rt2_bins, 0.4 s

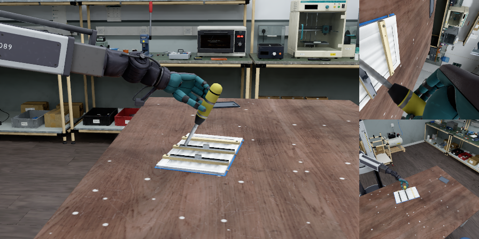R 672 364 906, 81 -29 -51, 32 95 -3, 28, tips 15 22 122, 22 65 123, 4 65 123, -12 65 120, -28 62 108. Base. Camera 711 -748 1165, -10 96 -26, 99 10 0

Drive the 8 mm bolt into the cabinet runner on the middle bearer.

0 108 135 136 113 89 130 220 129 128 128 128 128 128 128 128 128 128 128 128 128 128 128 128 128 128
